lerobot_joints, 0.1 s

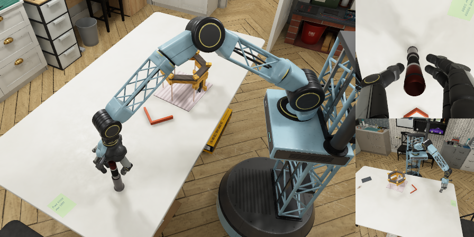R joints -5 55 31 78 -33 53 60, 811 318 140, 5 1 -100, 96 -28 5, 52, tips 0 -39 176, 30 36 178, 0 36 178, -30 124 157. Torso joints 505. Base. Camera 464 934 1154, 9 -67 -73, -99 -13 0
{"j1.pos": -4.8, "j2.pos": 54.7, "j3.pos": 31.3, "j4.pos": 77.9, "j5.pos": -32.7, "j6.pos": 53.3, "j7.pos": 60.1, "grip.pos": 34, "thumb_x.pos": 0.0, "thumb_y.pos": -38.8, "thumb_z.pos": 175.8, "index_x.pos": 30.3, "index_y.pos": 36.5, "index_z.pos": 177.9, "middle_x.pos": 0.0, "middle_y.pos": 36.5, "middle_z.pos": 177.7, "ring_x.pos": -30.3, "ring_y.pos": 124.3, "ring_z.pos": 156.9, "t1.pos": 505.3, "forward.pos": 0.0, "left.pos": 0.0, "turn_left.pos": 0.0}

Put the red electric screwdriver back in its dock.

{"j1.pos": -4.4, "j2.pos": 52.8, "j3.pos": 31.8, "j4.pos": 77.8, "j5.pos": -31.6, "j6.pos": 55.1, "j7.pos": 59.4, "grip.pos": 34, "thumb_x.pos": 0.0, "thumb_y.pos": -38.4, "thumb_z.pos": 175.7, "index_x.pos": 30.3, "index_y.pos": 36.6, "index_z.pos": 177.9, "middle_x.pos": 0.0, "middle_y.pos": 37.1, "middle_z.pos": 177.8, "ring_x.pos": -30.3, "ring_y.pos": 124.2, "ring_z.pos": 157.0, "t1.pos": 505.4, "forward.pos": 0.0, "left.pos": 0.0, "turn_left.pos": 0.0}
